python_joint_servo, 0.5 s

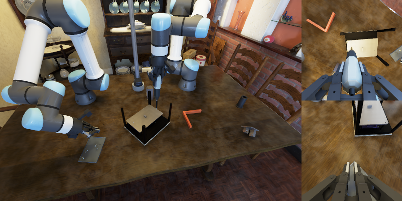R joints -16 9 119 99 65 36, 468 -291 860, -31 52 -79, 86 52 0, 9. L joints 31 -5 102 98 90 -119, 376 68 1059, 0 -1 -100, 50 -87 1, 32. Camera 957 -89 1446, -74 15 -66, 20 98 0
right.servo_j([-0.277, 0.165, 2.077, 1.733, 1.139, 0.634])
right.gripper.move(0.009)
left.servo_j([0.547, -0.092, 1.787, 1.706, 1.563, -2.070])
left.gripper.move(0.032)

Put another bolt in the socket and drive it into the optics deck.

right.servo_j([-0.157, 0.173, 2.115, 2.119, 1.368, 0.840])
right.gripper.move(0.010)
left.servo_j([0.492, -0.127, 1.870, 1.749, 1.570, -2.125])
left.gripper.move(0.023)
